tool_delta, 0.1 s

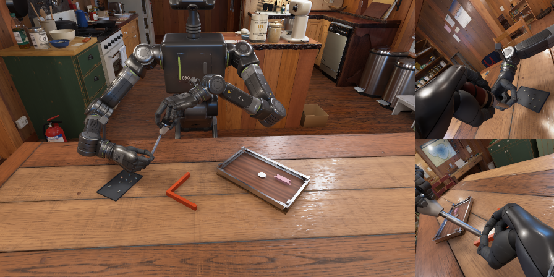R -197 534 706, 78 39 49, 53 0 -85, 0, tips 18 39 106, 19 51 108, 6 45 63, -10 43 56, -22 42 51. L -149 420 738, -42 87 -26, 75 50 43, 26, tips 14 -24 124, 24 -65 125, 6 -65 125, -10 -44 56, -22 -42 51. Base. Camera 658, 0 54 84, 100 0 0

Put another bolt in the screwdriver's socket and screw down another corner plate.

R502500501500500500500t504516489i503485489r500500500l501499501 L499500501500500500485t503470489i499512496m500510497r500500500l500500500 B500500500
